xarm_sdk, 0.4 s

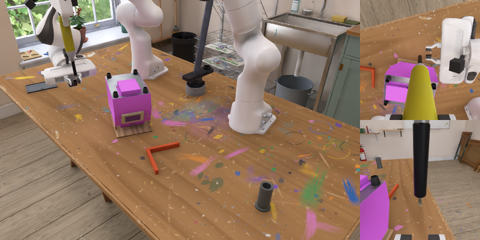R 574 -105 212, 21 97 -16, 98 -21 0, 16. L 583 -75 453, -1 0 -100, -24 -97 0, 34. Camera 1031 974 735, -58 -61 -54, -73 69 0
right.set_servo_cartesian([573.7, -105.0, 212.2, 179.9, -80.9, 78.0])
right.set_gripper_position(165)
left.set_servo_cartesian([583.2, -74.9, 452.8, 179.9, 0.8, -13.7])
left.set_gripper_position(357)

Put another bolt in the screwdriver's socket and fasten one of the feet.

right.set_servo_cartesian([562.7, -177.5, 189.8, 180.3, -71.6, 77.5])
left.set_servo_cartesian([546.7, -79.2, 451.1, 179.8, 0.7, -43.7])
left.set_gripper_position(0)
